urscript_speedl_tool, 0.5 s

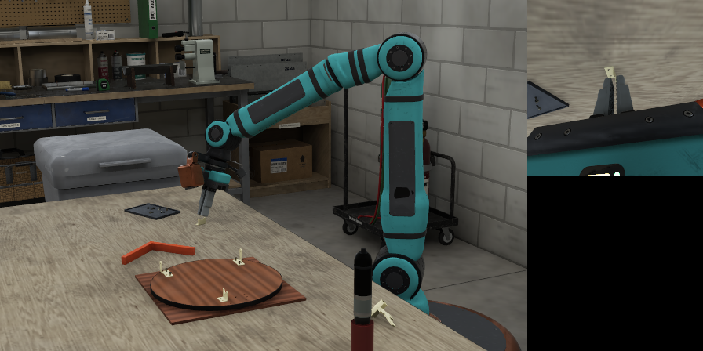R -182 606 2139, -27 94 -21, 62 1 -78, 6. Camera 644, 0 23 97, 100 2 0

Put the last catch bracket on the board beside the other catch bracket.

speedl(in_tool([0.000, 0.000, 0.025, 0.00, 0.00, 0.00]), a=5)
rq_move(236)
